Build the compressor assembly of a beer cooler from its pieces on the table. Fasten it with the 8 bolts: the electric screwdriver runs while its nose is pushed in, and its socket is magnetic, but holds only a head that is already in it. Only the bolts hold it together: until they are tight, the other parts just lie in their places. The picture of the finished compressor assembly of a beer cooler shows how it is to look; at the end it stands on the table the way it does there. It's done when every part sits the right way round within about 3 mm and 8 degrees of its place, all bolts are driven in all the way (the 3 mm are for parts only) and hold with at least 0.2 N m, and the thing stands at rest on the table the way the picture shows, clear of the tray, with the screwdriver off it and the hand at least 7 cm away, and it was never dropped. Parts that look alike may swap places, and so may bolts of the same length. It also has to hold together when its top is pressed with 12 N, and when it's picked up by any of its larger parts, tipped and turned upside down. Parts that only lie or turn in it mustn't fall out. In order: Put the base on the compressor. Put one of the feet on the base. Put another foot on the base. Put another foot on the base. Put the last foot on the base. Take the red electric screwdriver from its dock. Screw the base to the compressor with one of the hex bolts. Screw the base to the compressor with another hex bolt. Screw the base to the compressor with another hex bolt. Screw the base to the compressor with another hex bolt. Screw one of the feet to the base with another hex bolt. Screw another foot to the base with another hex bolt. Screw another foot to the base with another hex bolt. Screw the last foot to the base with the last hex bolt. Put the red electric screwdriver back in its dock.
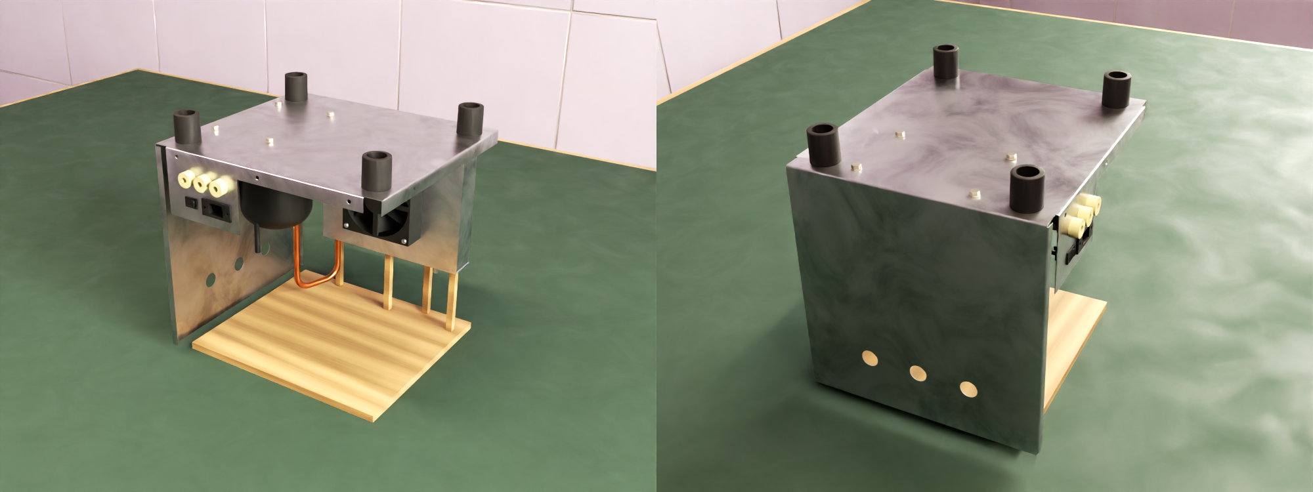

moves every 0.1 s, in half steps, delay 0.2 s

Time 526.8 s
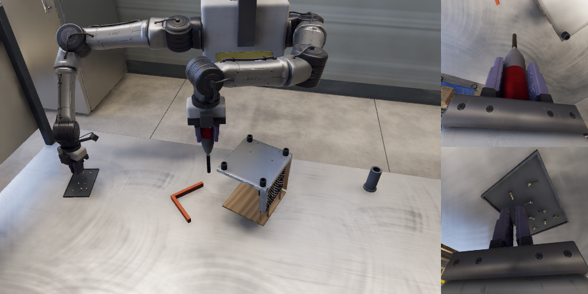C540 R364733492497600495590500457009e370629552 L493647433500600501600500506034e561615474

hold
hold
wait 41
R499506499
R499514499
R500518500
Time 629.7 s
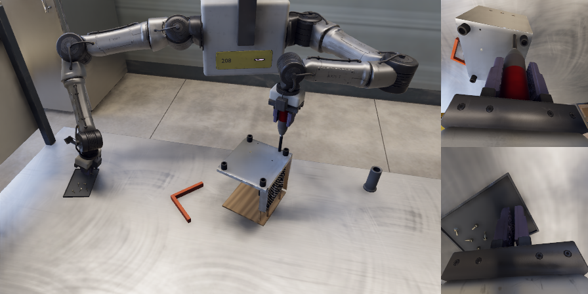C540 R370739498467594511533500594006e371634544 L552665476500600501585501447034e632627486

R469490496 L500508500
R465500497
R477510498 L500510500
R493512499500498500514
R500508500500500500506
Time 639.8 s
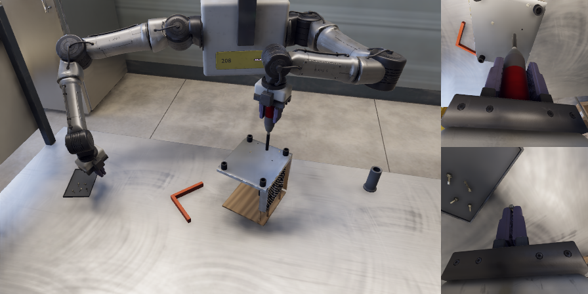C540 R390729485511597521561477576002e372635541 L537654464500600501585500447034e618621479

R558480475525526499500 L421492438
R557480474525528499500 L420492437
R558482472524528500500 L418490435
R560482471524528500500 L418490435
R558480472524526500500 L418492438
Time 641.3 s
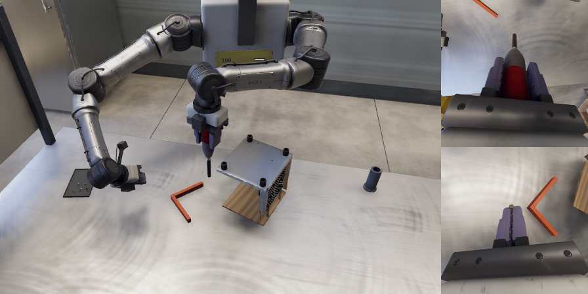C540 R434714462543569558588453492002e389650507 L493650432500600500585500447034e563616473

R557480471524526500500 L499498499
R557480471524526500500
R558480469524528500500
R560478468523528499500e526504475
R560478468523528499500
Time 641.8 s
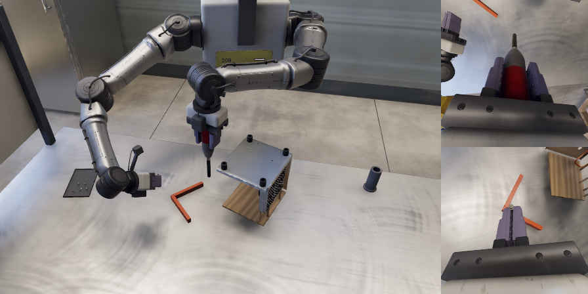C540 R451709453560554559580459457002e397654499 L493650432500600500585501447034e562616473

R560478468524528500500
R557480468524528500500
R557480468524528500500
R557480465524528500500
R558482464523528499500
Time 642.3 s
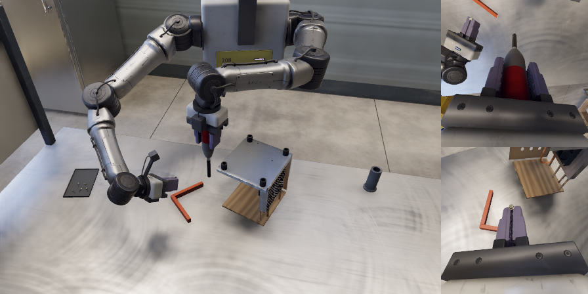C540 R466703445574541553566471430002e404656493 L493650432500600500585500447034e562616473

R558482464523528499500
R562482465524528500500
R559480465524526500500e525524493
R555478467523526499500
R543484474518522501500e517522499
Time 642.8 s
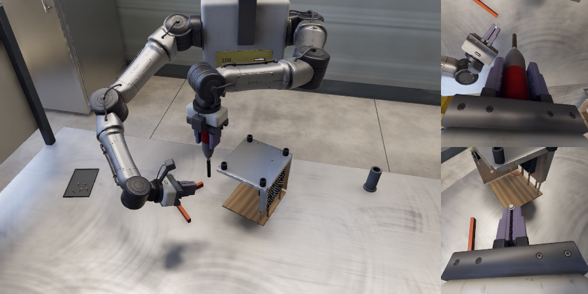C540 R482698435586531540545489412002e410659489 L493650432500600500585500447034e562616473

R529488483513516501500
R517494491508510500500
hold
hold
hold
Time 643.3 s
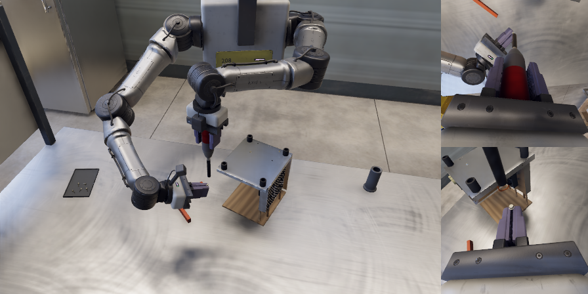C540 R490695430592526531532501405002e415663488 L493650432500600500585500447034e562616473

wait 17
L501498499500498500500
L501498499500490500500
L501498499500482500500
L499500499500474500500
L499500499500468500500e501494501
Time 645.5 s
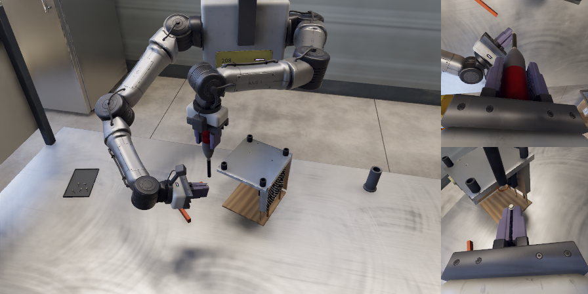C540 R490695430592526531532501405002e415663488 L493650432500600500586500450034e562616473

Re501504501 L500498500500464500500
L501496499500464500500
L503498500500464500500
R501496501 L501496499499468501500
R509488502499500501500 L501498499500476500500
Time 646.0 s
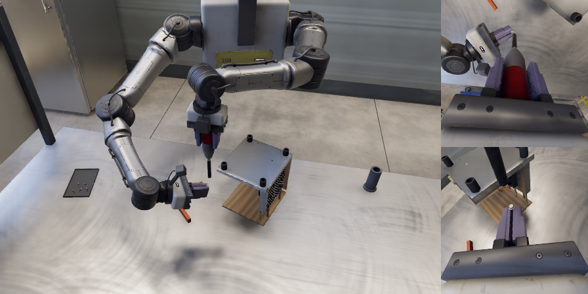C540 R490695430592526531532501405002e415664488 L493651432500600500598500480034e562616473

R512484505 L500498500500484500500
R509488505 L500498500500492500500
hold
L500500500
hold
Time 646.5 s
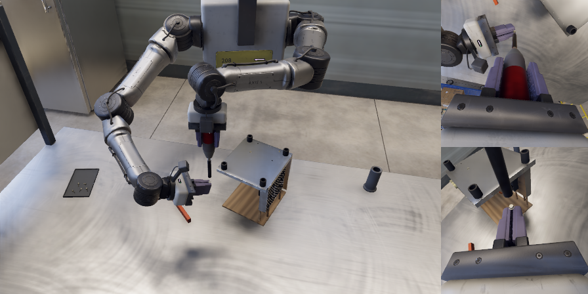C540 R492693431591527531532501405002e414663488 L493650432499600500600500496034e563616473

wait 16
R500496497
R500488497
R500482497
R499480499
R499482499
R500486500
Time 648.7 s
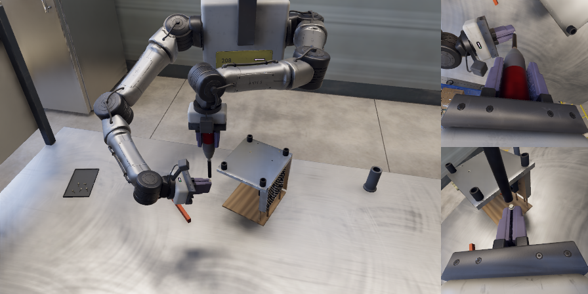C540 R492690431591526531532501405002e414662488 L494651432500600500600500496034e563616473

hold
R500498500
hold
R497498500
R497500497
R498500496
